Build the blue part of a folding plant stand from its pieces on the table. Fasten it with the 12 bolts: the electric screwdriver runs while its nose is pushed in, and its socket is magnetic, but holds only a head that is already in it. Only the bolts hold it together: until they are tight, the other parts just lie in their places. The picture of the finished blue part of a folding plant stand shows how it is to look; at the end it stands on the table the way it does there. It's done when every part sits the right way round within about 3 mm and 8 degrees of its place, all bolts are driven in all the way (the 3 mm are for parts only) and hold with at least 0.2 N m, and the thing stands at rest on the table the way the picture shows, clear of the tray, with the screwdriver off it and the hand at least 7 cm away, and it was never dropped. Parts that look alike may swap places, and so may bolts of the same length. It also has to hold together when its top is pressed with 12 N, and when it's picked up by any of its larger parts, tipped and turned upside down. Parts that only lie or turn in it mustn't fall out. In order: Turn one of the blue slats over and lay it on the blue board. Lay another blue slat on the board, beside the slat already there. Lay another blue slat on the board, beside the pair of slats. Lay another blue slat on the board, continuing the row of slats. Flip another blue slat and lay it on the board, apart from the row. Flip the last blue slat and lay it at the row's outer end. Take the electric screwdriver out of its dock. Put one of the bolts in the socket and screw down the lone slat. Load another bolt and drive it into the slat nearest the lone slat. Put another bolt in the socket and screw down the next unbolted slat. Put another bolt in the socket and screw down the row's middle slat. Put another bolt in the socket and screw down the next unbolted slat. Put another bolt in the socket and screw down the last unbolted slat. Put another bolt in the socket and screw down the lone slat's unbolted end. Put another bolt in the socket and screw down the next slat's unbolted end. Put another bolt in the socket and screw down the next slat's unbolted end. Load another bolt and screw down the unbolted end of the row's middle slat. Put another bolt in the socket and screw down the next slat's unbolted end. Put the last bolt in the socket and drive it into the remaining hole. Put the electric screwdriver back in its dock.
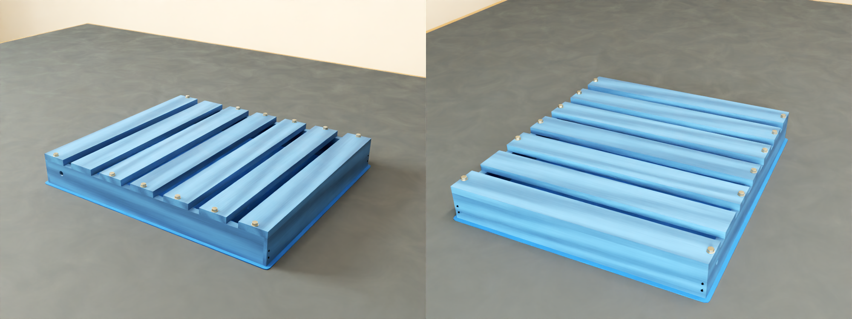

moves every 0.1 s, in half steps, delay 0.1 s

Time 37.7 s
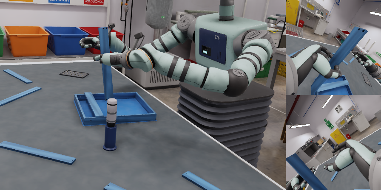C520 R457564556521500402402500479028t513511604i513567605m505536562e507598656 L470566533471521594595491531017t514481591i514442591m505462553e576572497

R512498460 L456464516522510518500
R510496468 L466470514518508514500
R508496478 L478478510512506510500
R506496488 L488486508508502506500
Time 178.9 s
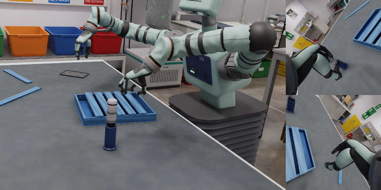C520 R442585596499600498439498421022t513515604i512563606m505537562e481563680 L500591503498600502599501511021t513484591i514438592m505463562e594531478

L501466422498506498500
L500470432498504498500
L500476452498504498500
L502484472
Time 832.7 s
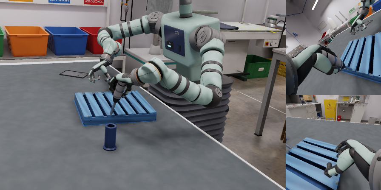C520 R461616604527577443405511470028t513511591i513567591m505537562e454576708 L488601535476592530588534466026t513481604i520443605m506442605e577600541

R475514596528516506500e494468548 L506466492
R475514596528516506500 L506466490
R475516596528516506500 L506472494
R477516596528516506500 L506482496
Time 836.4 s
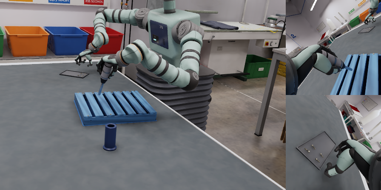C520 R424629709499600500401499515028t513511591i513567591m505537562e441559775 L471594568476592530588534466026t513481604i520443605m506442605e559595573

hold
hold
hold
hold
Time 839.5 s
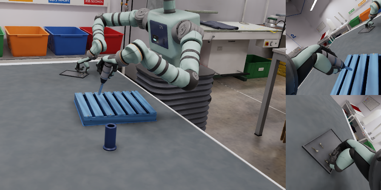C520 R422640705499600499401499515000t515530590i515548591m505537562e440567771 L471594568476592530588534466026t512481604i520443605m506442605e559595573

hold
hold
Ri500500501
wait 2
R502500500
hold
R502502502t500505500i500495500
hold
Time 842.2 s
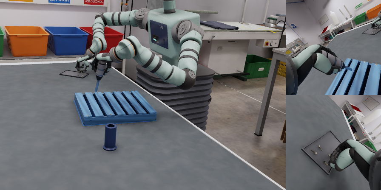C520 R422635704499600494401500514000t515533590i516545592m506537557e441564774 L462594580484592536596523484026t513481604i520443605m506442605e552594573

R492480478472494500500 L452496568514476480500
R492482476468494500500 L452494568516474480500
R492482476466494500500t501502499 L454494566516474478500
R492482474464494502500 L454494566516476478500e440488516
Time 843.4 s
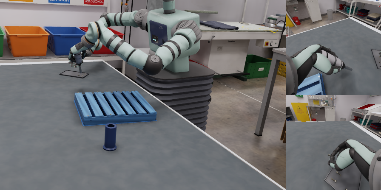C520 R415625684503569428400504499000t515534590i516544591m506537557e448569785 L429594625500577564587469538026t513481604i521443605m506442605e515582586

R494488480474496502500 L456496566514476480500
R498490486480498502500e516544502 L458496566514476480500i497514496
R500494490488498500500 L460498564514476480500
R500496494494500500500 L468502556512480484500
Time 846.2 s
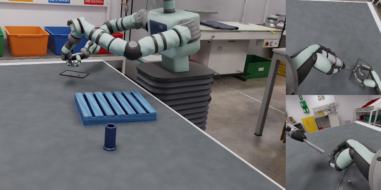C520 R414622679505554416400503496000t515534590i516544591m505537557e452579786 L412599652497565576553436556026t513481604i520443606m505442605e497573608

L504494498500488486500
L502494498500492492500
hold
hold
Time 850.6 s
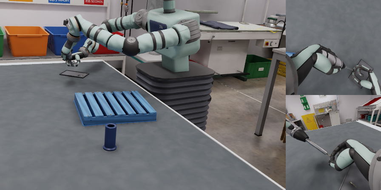C520 R413622678508557418400505494000t515534590i516543591m505537557e450577784 L412599652497565576545433559026t513481604i520443606m505442605e495571609

R502496508
R502494506
hold
hold
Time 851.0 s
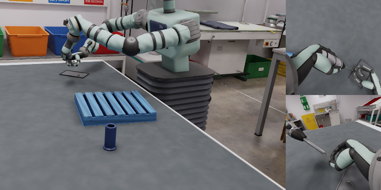C520 R413622679508557418400505494000t515534590i516543591m505537557e451577785 L412599652497565576545433559026t512481604i520443606m505442605e495571609

hold
hold
hold
hold
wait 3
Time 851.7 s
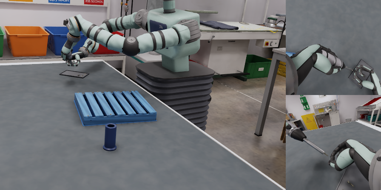C520 R413622679508557418400505494000t515534590i516543591m505537557e451577785 L412599652497565576545433559026t512481604i520443606m505442605e495571609

hold
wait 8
L504492496
L506490492500502500500
L512488482496506502500
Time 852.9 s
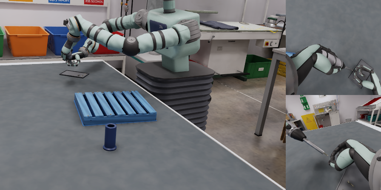C520 R413622679508557418400505494000t515534590i516543591m505537557e451577785 L412598651497565576545433559026t512481604i520443606m505442605e495571609

L518486472494512506500
R504498500 L528484464492518508500
R506500498 L538484458488524510500
R514498488498496502500t499494502i499506501m500500501 L542486454486528512500
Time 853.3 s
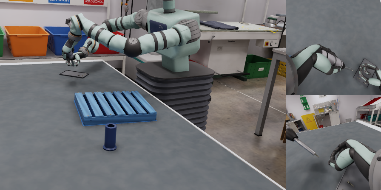C520 R413622679508557418400505494000t515534590i516543591m505537557e451577785 L417596645502569572554438557026t512481604i520443606m505442605e500572601

R524496474498492500500t497485502i497517502m500500502 L544486452486530514500
R534490452496490500500t498478501i497519501e484512470 L544488452486530514500
R544484434494488500500t498483500i498518499m500500502 L542488450486530512500
R549480424494486500500t500489500m500500504 L542488450486530512500
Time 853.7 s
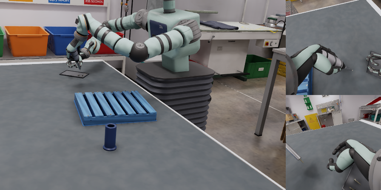C520 R419621671513555418401505488017t513518592i514560592m505537559e449580779 L426595634509577563572452550026t512481604i520443606m505442605e507575591

R551478418496484500500t500495499 L544488454486530512500
R551476416494482500500 L546488454486530512500e536518470
R551476416494484500500e478514432 L544488452486530514500t503475491
R553478416494484500500 L544488454486530514500
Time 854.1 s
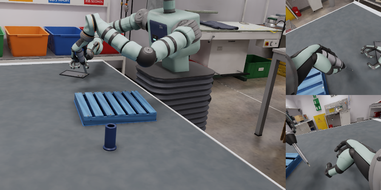C520 R430617653523552418403504475028t513511591i513567591m505536563e444585766 L436593624514585551586464536026t512481604i520443606m505442605e516578583

R553478416494484498500 L546486454486530512500
R551478416494484498500e487510422 L546488452486530512500
R551478416494484500500 L544488454486530512500t504475492
R551476418494484500500 L544490454486530512500
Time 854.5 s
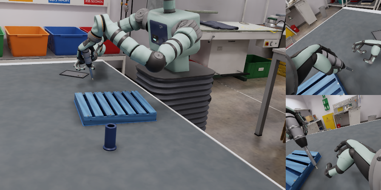C520 R441613634534548419407504463029t513511591i513567591m505537563e442588749 L446592613515592538595477519026t512481604i520443606m505442605e526580577

R551476420494484500500e497496420 L544490454486530512500
R551478418494484500500 L546488454484530512500
R551478418494484500500 L546488456484530514500
R551478418494486500500e509490414 L544490456486530514500e540518488
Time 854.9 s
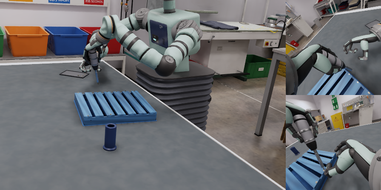C520 R453609615544544422413502452029t513511591i513567591m505537563e442587731 L456591602512597523599488499026t513481604i520443606m505442605e537582572

R549478418494486500500 L544488456486530512500
R543480426494486500500 L544488456486530512500
R536480440494488500500 L544488456486528512500t502474491
R526486460496492500500 L540490462486526510500e532512496
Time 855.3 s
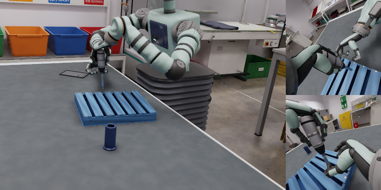C520 R463605597553541426419500442029t513511591i513567591m505537563e445584714 L465589591505599511597497477026t513481604i520443606m505442605e548585569

R516490480 L534490470488522508500
R506494494498500500500 L522492478492516506500
L514492488496510504500
L506494496
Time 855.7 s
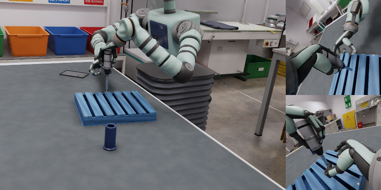C520 R466604592555540427420499440029t513511591i513567591m505537563e446584711 L472589584500600503593501463026t513481604i520443606m505442605e552586569

hold
L502496502498500500500t502475492i499514496
hold
hold
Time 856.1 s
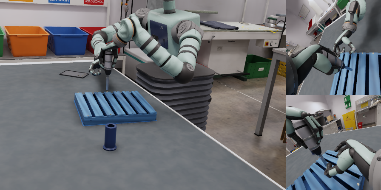C520 R466604592555540426420499440029t513511591i513567591m505537563e446584711 L472589584500600502592501462026t513481604i520443606m506442605e553586569

hold
B500506500
B500519500
L504496498 B500534500
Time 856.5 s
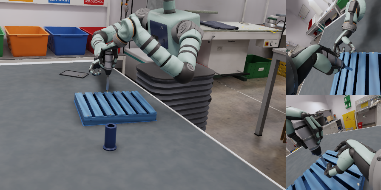C520 R466603592555539426420499440029t513511591i513567591m505537563e448584707 L472588583500600501592501462026t513481604i521443606m506442605e554586566

B501546500
B501553501
B500555501
R500496504 B500551501
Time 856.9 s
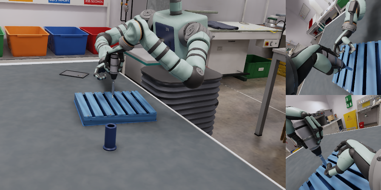C520 R477604571555540427420499440029t513511591i513567591m505537563e458584687 L483589563500600502592501462026t513481604i521443606m506442605e565586546

B500542500
B500530500
B500516500
hold
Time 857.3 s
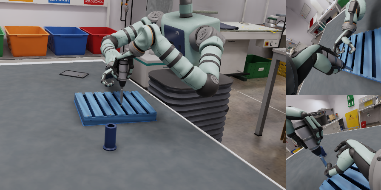C520 R485604557555540427420499440029t513511591i513567591m505537563e464584676 L491589548499600502592501462026t513481604i521443606m506442605e571586534

hold
hold
hold
hold
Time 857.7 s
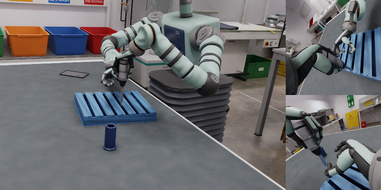C520 R484603557555539426420499440029t513511591i513567591m505537563e465584675 L490588549500600502592501462026t513481604i521443606m506442605e571586534

hold
hold
Li497514495
hold
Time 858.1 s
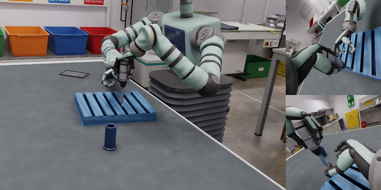C520 R484604557555540427420499440029t513511591i513567591m505537563e465584675 L491589548500600502592501462026t513481604i521443606m506442605e571586534

hold
hold
hold
hold
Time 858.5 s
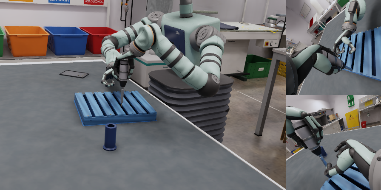C520 R485604557555540427420499440029t513511591i513567591m505537563e465584675 L491589548500600502592501462026t513481604i520443605m506442605e571586534

hold
R502496504 L502500504
R502496506 L502508504
R502496506 L502514504
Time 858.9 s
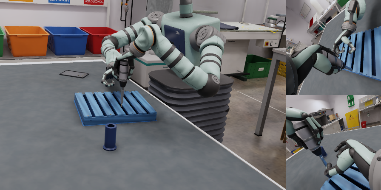C520 R485604557555540426420499440029t513511591i513567591m505537563e465584676 L491591549500600502592501462026t513481604i520443605m506442605e572587534

R502496506500502500500 L502516506500502500500
R502496506 L502514506
L504512504
L504506504
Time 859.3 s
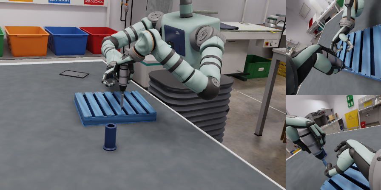C520 R485603558554540426420499440029t513511591i513567591m505537563e465585676 L491594549500600502592501461026t513481604i520443605m506442605e573590535

hold
hold
L500494502
hold
hold
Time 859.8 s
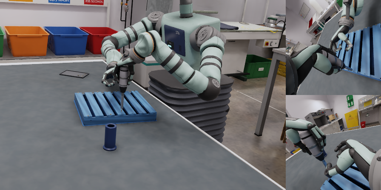C520 R485603558554540426420499440029t513511591i513567591m505537563e465585676 L491595549500600502592501461026t513481604i520443605m506442605e573591536

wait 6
L502496502
L502500502
L502504502
L504504502
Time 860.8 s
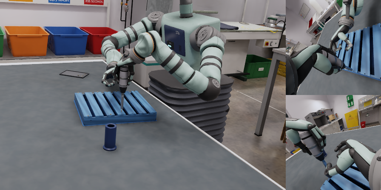C520 R485603558554540426420499440029t513511591i513567591m505537563e465585676 L491596549500600502592501461026t513481604i520443605m506442605e573591536

L504502502
hold
hold
hold
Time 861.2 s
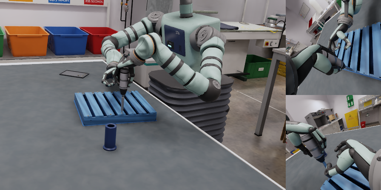C520 R485603558554540426420499440029t513511591i513567591m505537563e465585676 L491597549500600502592501461026t513481604i520443605m506442605e574592536

hold
hold
hold
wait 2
L500498502
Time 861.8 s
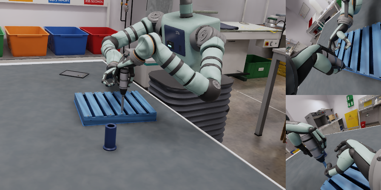C520 R485603558554540426420499440029t513511591i513567591m505537563e465585676 L491597549500600502592501461026t513481604i520443605m506442605e574592536

L500502500
L500502502
L502498504
hold
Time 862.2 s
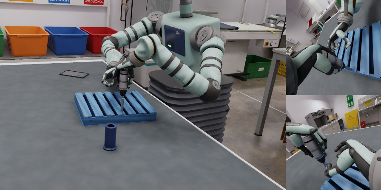C520 R485604558554540426420499440029t513511591i513567591m505537563e465585676 L491598549500600502592501461026t513481604i520443605m506442605e574593537

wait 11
R502498502
R506500498
R510502492
R518506482 L502498504
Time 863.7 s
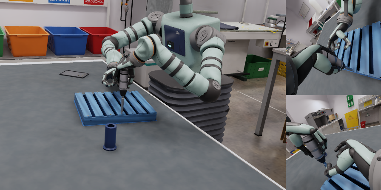C520 R485604557554540426420499440029t513511591i513567591m505537563e466586675 L491598549500600502592501461026t513481604i520443605m506442605e574593537

R524510474 L502500504
R526514472 L502500502
R524514474 L502500502498500502500
R518508480500500500500 L502498504
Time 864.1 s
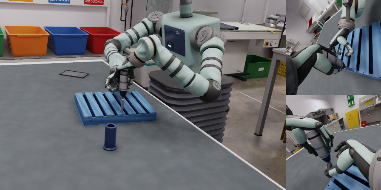C520 R490607551555540426420499440029t513511591i513567591m505537563e471589668 L491599549499600502592501461026t513481604i520443605m506442605e574594537

R514504486 Le494508506
R510502492 L502496504
R506500498
hold
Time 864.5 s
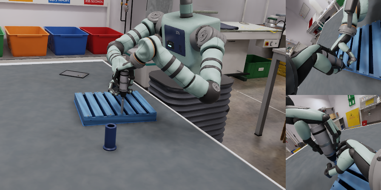C520 R493609547555540426420500440029t513511591i513567591m505537563e474589666 L492600549499600501592502461026t513481604i520443605m506442605e574595538

hold
Rt501503500i500497501
R502496502t501505500i500495501
Rt501505500
Ri501495500
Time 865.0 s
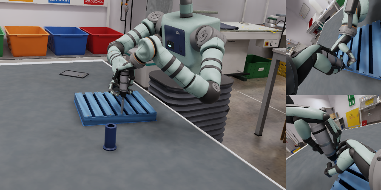C520 R493609547555540426420500440024t513514591i513564592m505537563e474589665 L492600549499600501592502461026t513481604i520443605m506442605e574595538

Rt500502500i501495500
Rt500502500i501494500
Rt499497500i500495500
hold
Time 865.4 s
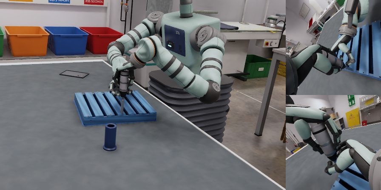C520 R493609547555540426420499440018t514517591i514558592m505537563e474589665 L492600549499600501592502461026t513481604i520443605m506442605e574595538

Rt500502499i500497498m500500499
Rt501509498i502492496m500500497
Rt502514496i503487493
Rt501512496m500500497
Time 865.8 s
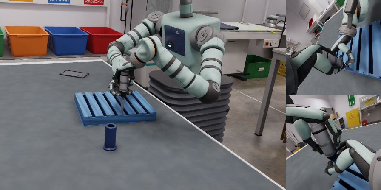C520 R493609547555540426420500440013t513520590i515556591m505537561e474589665 L492600549499600501592502461026t513481604i520443605m506442605e574595538

Rt501512497i502486494m500500497
hold
Ri502485493m500500497
Rt502511496
